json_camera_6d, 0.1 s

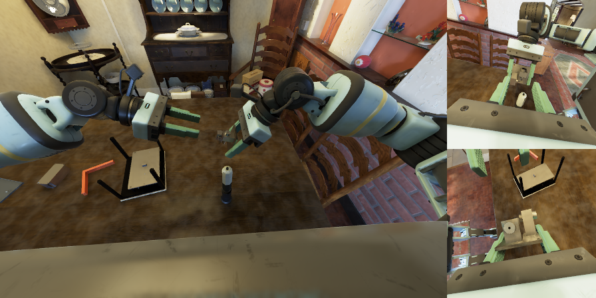R 17 -12 431, -60 55 59, -6 -76 65, 58. L -72 -58 369, 94 18 30, 6 76 -64, 46. Base. Camera 633, 0 -64 -77
{"right": {"position": [0.017, -0.012, 0.431], "rotation": [-0.801, -0.348, -0.487, -0.061, -0.762, 0.645], "gripper": 0.058}, "left": {"position": [-0.072, -0.058, 0.369], "rotation": [0.345, -0.620, -0.705, 0.056, 0.763, -0.644], "gripper": 0.046}, "base": [0.000, 0.000, 0.000]}

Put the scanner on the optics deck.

{"right": {"position": [0.000, -0.021, 0.424], "rotation": [-0.774, -0.376, -0.509, -0.053, -0.764, 0.644], "gripper": 0.048}, "left": {"position": [-0.072, -0.058, 0.369], "rotation": [0.345, -0.620, -0.704, 0.055, 0.763, -0.644], "gripper": 0.046}, "base": [0.000, 0.000, 0.000]}
